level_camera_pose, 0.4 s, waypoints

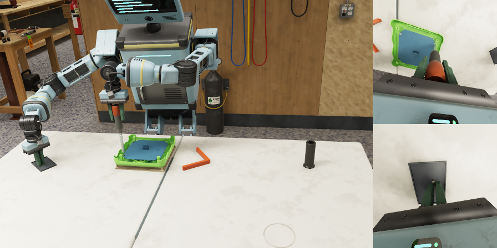R -739 853 1486, 0 100 -1, -61 0 -79, 7. L -340 632 1459, 1 100 -2, -99 1 14, 35. Base. Camera 868, -3 42 91, 100 7 0
R315713621500600499439500421007 L415658615501600498401501514035 B500500500

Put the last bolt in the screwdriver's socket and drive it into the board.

R315713621500600499439500421000 L415658615501600498401501514000
